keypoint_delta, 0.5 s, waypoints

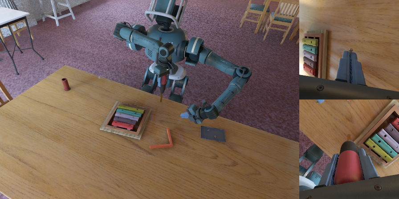R 94 669 876, -1 100 2, -80 0 -60, 35. L 231 869 812, -57 66 48, 59 74 -32, 2. Base. Camera 1718, 2 67 74, 100 -3 0

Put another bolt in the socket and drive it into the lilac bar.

R499498501473501478529500520 L477521505475454531477462509 B500500500
